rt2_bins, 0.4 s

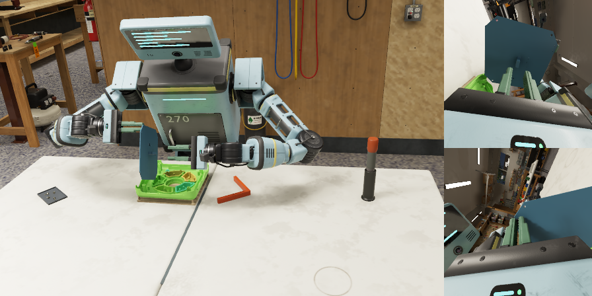R 448 -88 327, 0 100 0, 50 0 -86, 6. L 440 8 227, 0 -100 -1, -50 0 86, 24. Base. Camera 1745 423 868, -89 -16 -42, -15 99 -7

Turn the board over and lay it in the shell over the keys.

0 127 143 129 128 128 128 255 128 128 128 128 128 128 198 128 128 128
